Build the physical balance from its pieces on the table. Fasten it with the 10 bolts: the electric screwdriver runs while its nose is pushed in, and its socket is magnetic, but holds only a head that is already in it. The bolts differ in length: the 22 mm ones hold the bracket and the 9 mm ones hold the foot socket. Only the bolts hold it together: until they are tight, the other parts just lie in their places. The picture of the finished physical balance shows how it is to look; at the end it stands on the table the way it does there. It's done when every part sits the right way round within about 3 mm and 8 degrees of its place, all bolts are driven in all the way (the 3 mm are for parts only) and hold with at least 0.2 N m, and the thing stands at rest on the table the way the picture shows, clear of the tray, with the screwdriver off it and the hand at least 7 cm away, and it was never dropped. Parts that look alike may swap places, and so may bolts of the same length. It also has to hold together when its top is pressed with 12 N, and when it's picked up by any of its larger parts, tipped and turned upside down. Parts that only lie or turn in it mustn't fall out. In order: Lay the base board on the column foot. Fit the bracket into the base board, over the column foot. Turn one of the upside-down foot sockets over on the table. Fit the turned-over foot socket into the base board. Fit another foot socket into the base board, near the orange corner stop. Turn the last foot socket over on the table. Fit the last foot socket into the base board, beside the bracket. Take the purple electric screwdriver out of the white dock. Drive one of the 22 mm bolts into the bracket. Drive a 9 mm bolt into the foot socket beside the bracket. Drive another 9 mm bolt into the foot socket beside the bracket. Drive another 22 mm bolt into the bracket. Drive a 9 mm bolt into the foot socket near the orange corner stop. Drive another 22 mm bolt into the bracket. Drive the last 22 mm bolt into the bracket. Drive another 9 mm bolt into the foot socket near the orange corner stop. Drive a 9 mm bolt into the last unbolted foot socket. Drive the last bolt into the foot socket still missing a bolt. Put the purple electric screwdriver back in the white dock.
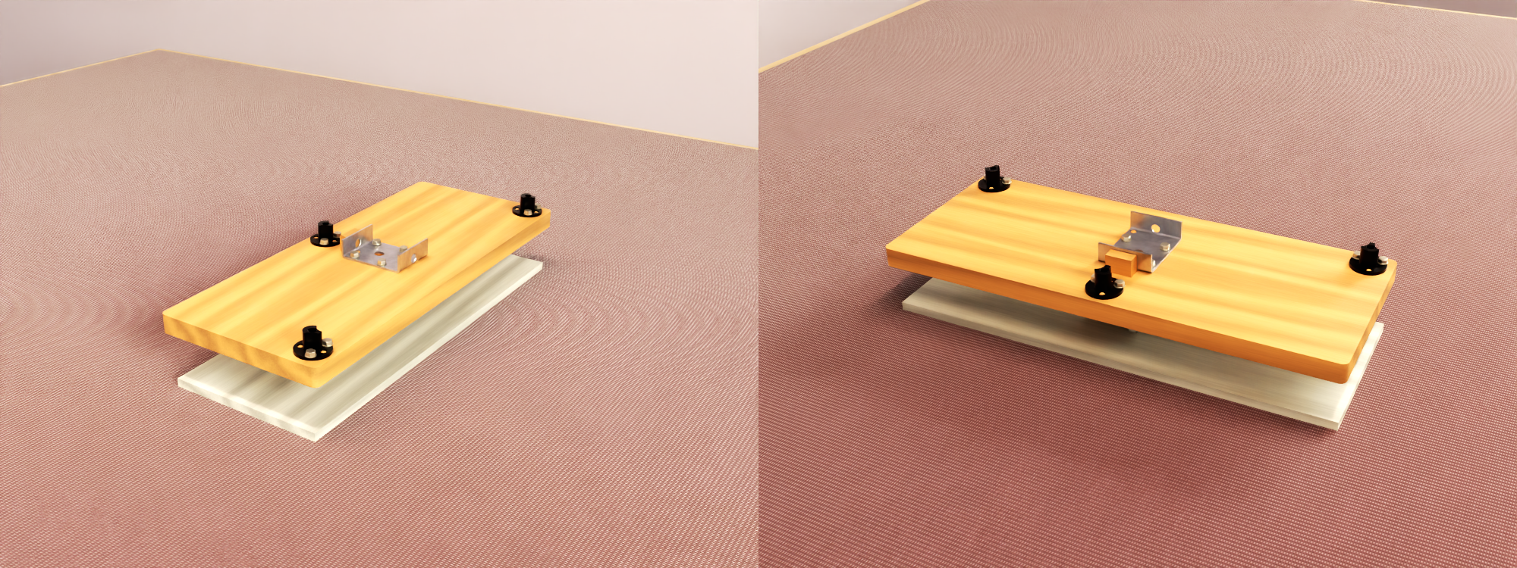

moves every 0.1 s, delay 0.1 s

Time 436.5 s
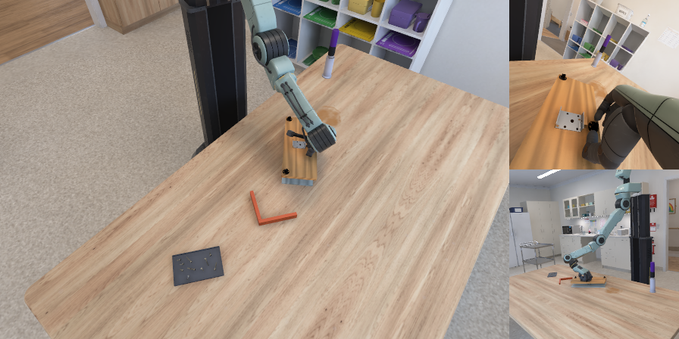C551 R555723457493598517545488588013t523534628i523579630m508553590r487548580e512639488

hold
hold
hold
hold
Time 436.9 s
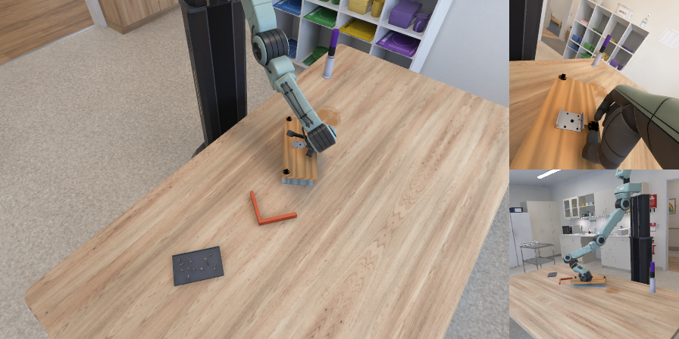C551 R555723457493598517545488588013t523534628i523579630m508553590r487548580e512639488

hold
hold
hold
hold
hold
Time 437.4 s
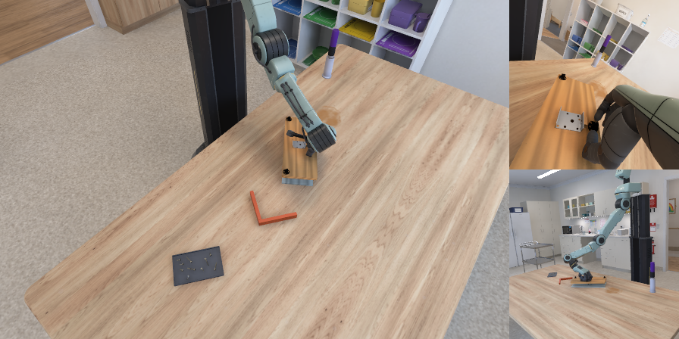C551 R555723457493598517545488588013t523534628i523579630m508553590r487548580e512639488

hold
hold
hold
hold
hold
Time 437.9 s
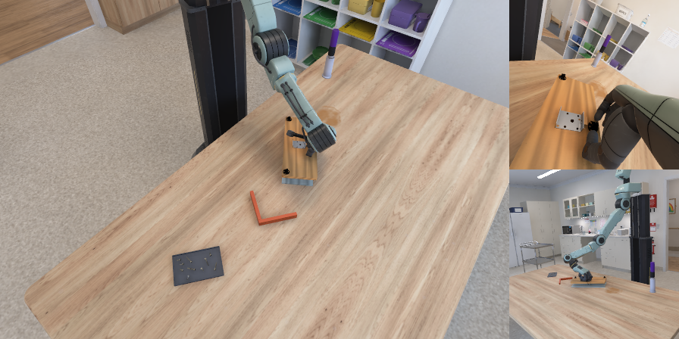C551 R555723457493598517545488588013t523534628i523579630m508553590r487548580e512639488

hold
hold
hold
hold
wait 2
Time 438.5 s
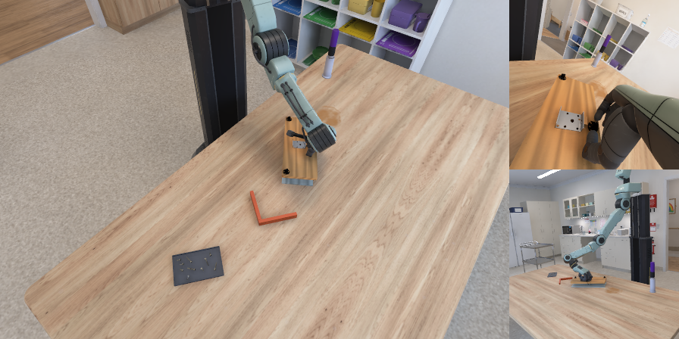C551 R555723457493598517545488588013t523534628i523579630m508553590r487548580e512639488

hold
Rt499502500i500498500
Rt500505500i501495500
hold
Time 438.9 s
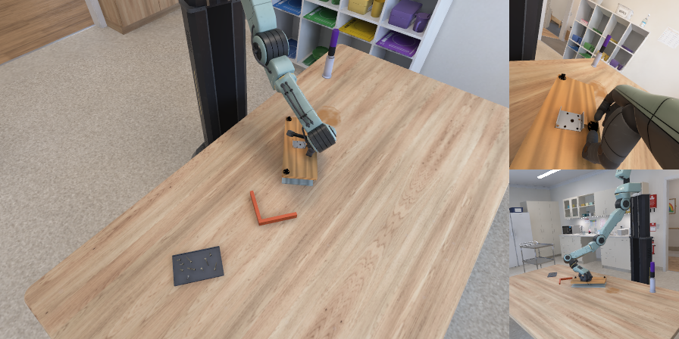C551 R555723457493598517545488588011t522535628i523578630m508553590r487548580e512639488

Ri500495500
Ri500495500
Rt500497500i500499499
Rt500500499i501497498m500500497r500500498
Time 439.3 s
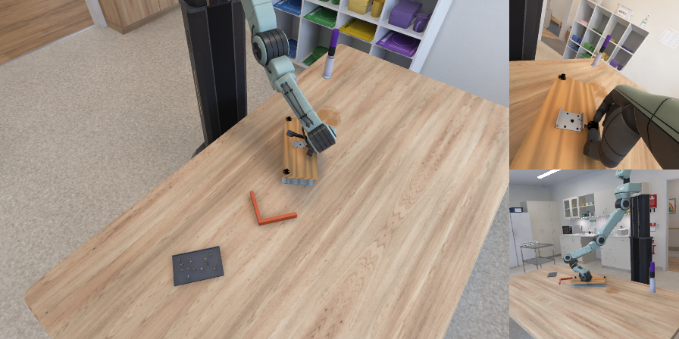C551 R555723457493598518545487588005t522538628i524573631m508553590r487548580e513639488

Rt500502499i501497498m500499496r500500496
Rm500500496
Rm500500496r500500496
Ri500499500m500500496r500500497
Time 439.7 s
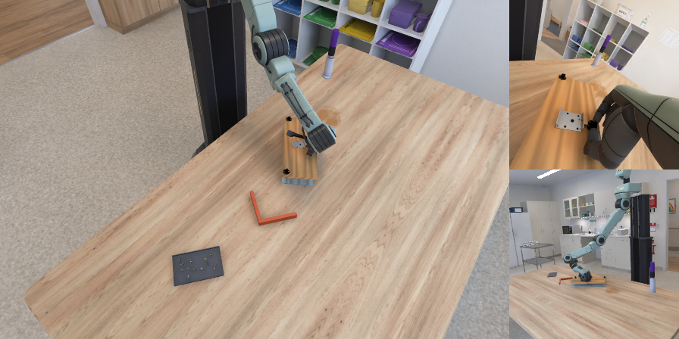C551 R555723457493598518545487588003t522539627i525570629m508552585r487548576e513639488

Rt500501500i500499500m500500496r500501497
Rt500501500i500498500r500501498
Rt500501500m500501498r500501498
Rt500502500r500501499
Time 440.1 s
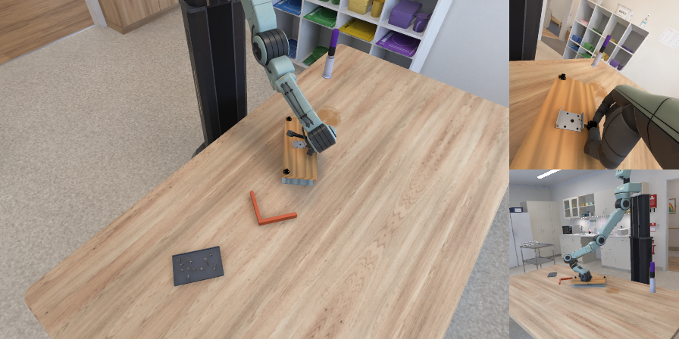C551 R555723457493598518545487588001t522540627i525569629m508553581r487549572e513639488

Ri500499500
hold
Rt500501500i500498500
hold
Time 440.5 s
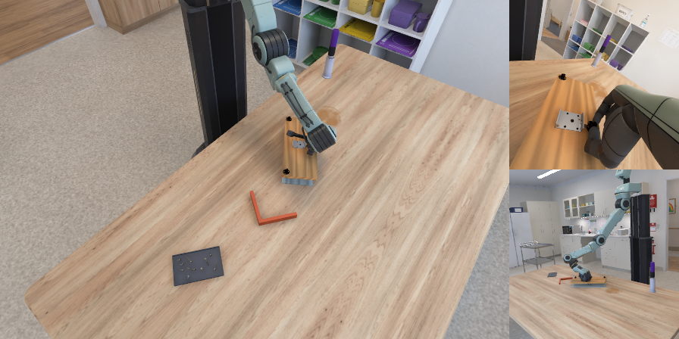C551 R555723457493598518545488588000t522541627i525568629m508553580r487550571e513639488

Rt500502500
Ri500498500
hold
Rt500502500
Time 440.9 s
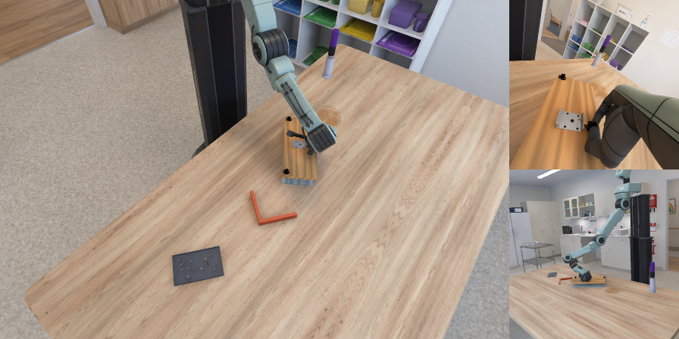C551 R555723457493598517545488588000t522542628i525568630m508553580r487550571e512639488

Ri500497499
hold
hold
Rt500502499
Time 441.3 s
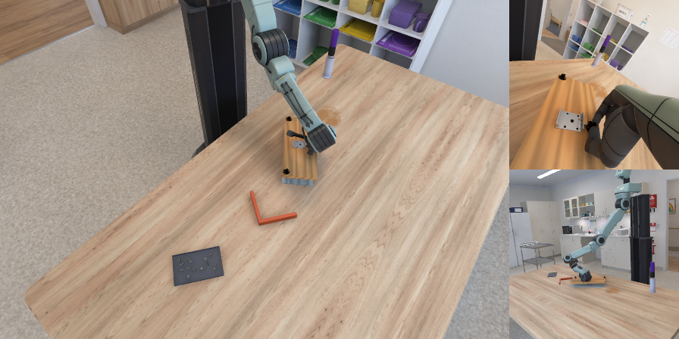C551 R555723457493598517545488588000t522542628i525567630m508553580r487550571e512639488

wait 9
Rt501502500
hold
hold
hold
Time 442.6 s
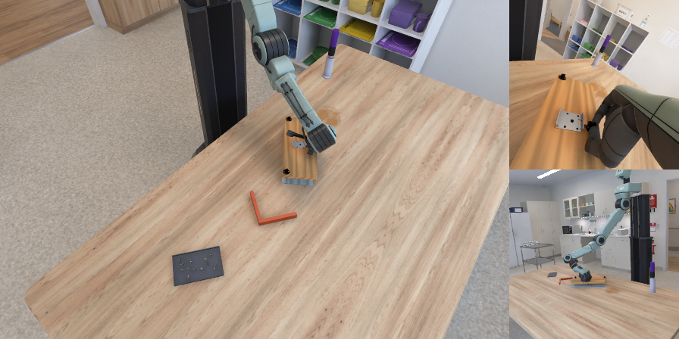C551 R555723457493598517545488588000t522542628i525567630m508553580r487550571e513639488

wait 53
Ri501497498
hold
hold
Ri500497499
hold
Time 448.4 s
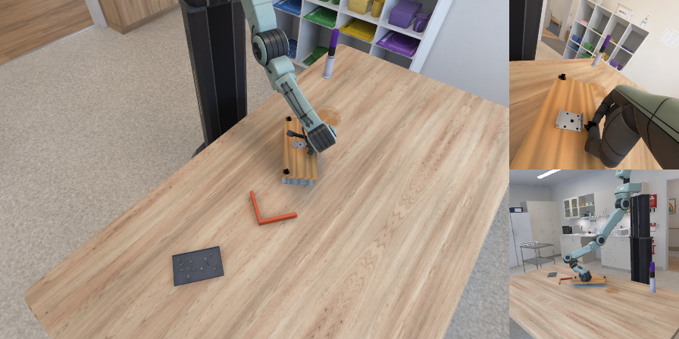C551 R555723457493598517545488588000t522542628i525567630m508553580r487550571e512639488

hold
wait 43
Rt500501500i500498499
R500499500m500499501
R500496500r500500501
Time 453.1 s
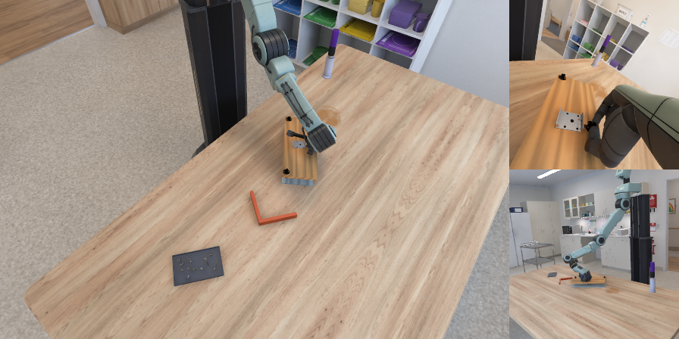C551 R555723457493598517545488588000t522542628i525567630m508553580r487550571e512639488

R500494500m500499502
R500493500i500499500m500500502r500499502
R500492501
R500493501
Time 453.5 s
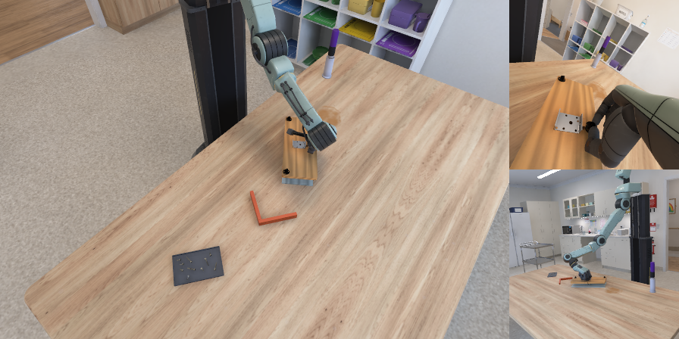C551 R555720457493598517545488588000t522542628i525566630m508552582r487549573e512640490

Rt500502500m500500501r500500501
R500499500
Rt500501500m500500501r500500501
Ri500499500m500500501
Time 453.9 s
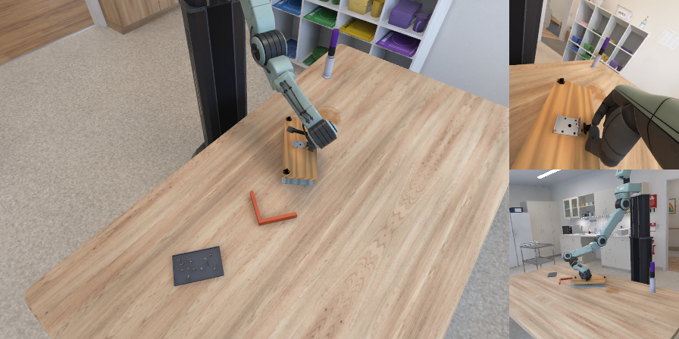C551 R555719457493598517545488588000t522544628i525565630m508552583r487549574e511641490

hold
Rt500501500
hold
hold
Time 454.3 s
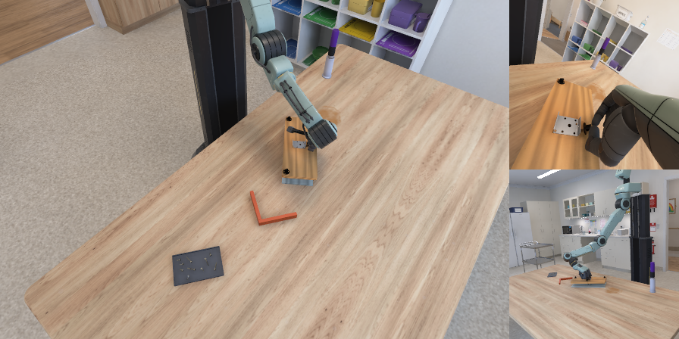C551 R555719457493598518545488588000t522545628i525565630m508552584r487549575e511641490

Ri500499500
hold
hold
Rt500501500
hold
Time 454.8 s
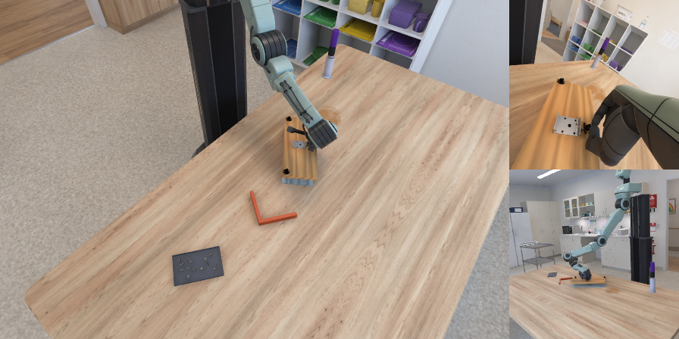C551 R555719457493598518545487588000t522545628i525564630m508552584r487549575e511641490

hold
Ri500499500
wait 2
Rt500501500
hold
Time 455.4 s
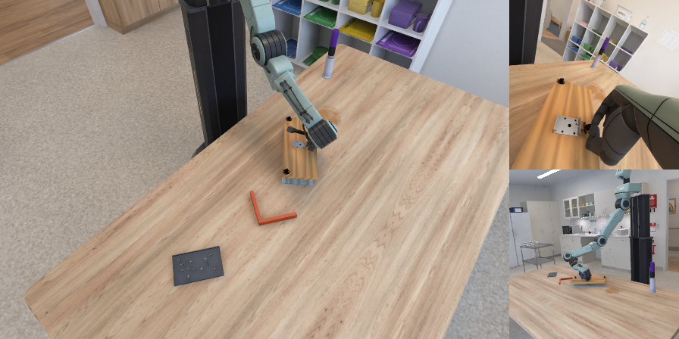C551 R555719457493598518545487588000t522546628i525563630m508552584r487549575e511641490

hold
Ri500499500
hold
hold
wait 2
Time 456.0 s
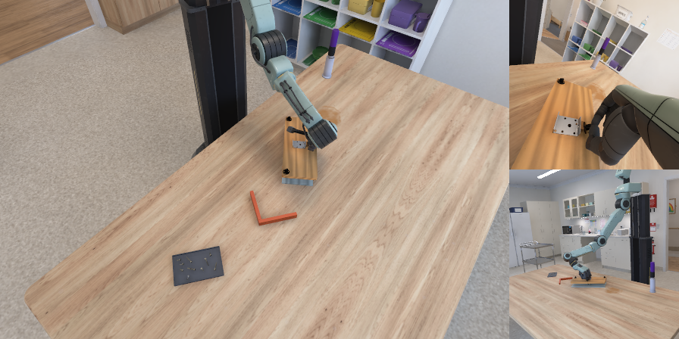C551 R555719457493598518545487588000t522546629i525563630m508552584r487549575e511641490

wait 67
Rm500500501r500500501
R500497500i500501500m500500502r500500502
R500493500500499499500t499500500i500503500m500500503r500499504
R500493501498497497500t500497500i499507500r500499504
R499496501496495494500t500499500i499503500m500500503
